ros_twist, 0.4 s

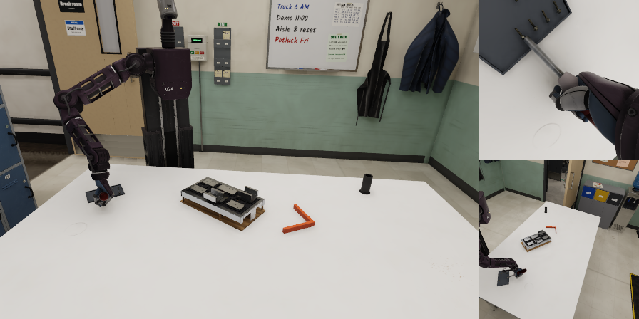R 359 -415 26, 31 -65 -69, 10 75 -66, 0, tips 31 55 85, 16 29 61, 5 27 61, -7 23 58, -17 23 58. Base. Camera 1461 -366 671, -81 43 -41, 46 89 2

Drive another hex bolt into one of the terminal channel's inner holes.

twist: {linear: {x: -0.008, y: -0.001, z: -0.030}, angular: {x: 0.00, y: 0.12, z: 0.00}}
gripper: {position: 0.000}
thumb: {thumb_x: 0.000, thumb_y: 0.000, thumb_z: 0.000}
index: {index_x: 0.000, index_y: 0.000, index_z: 0.000}
middle: {middle_x: 0.000, middle_y: 0.000, middle_z: 0.000}
ring: {ring_x: 0.000, ring_y: 0.000, ring_z: 0.000}
little: {little_x: 0.001, little_y: 0.000, little_z: 0.002}
cmd_vel: {linear: {x: 0.000, y: 0.000}, angular: {z: 0.000}}
